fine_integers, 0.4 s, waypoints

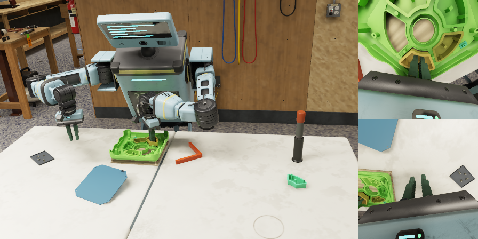R 442 -297 157, 0 1 -100, 25 -97 0, 16. L 260 9 52, -1 -2 -100, -84 -54 2, 5. Base. Camera 1745 423 868, -89 -16 -42, -15 99 -7
44188,-29673,15729,-31114,-3927,-76,1603,25970,919,5248,27408,-14988,6,507,0,0,0

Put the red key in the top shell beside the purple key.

44188,-29682,15729,-31149,-4051,-13,1603,26051,927,4294,27410,-15143,-53,0,-80,-39,0
